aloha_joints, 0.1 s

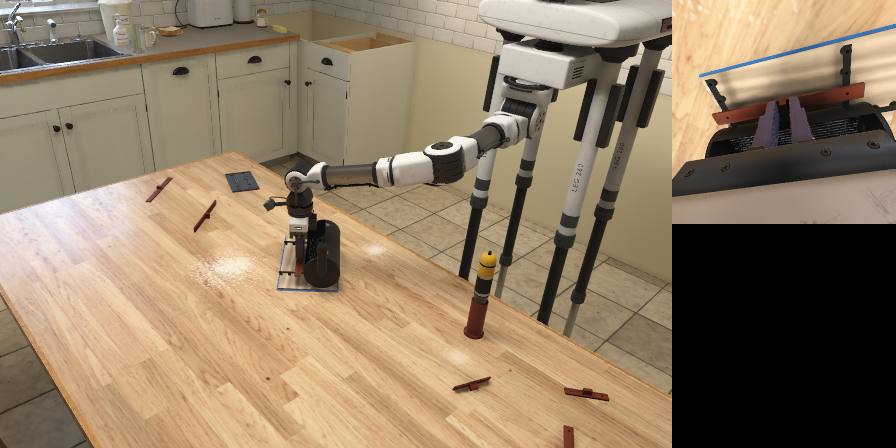R joints -9 85 102 66 90 77 -15, 820 -253 53, 0 0 -100, -67 -74 0, 15. Torso joints 673. Base. Camera 1633 766 891, -59 -64 -50, -75 66 4
[-0.159, 1.484, 1.776, 1.147, 1.568, 1.350, -0.259, 0.14, 0.673, 0.000, 0.000, 0.000]

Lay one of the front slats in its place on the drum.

[-0.166, 1.506, 1.764, 1.161, 1.557, 1.369, -0.261, 0.14, 0.673, 0.000, 0.000, 0.000]
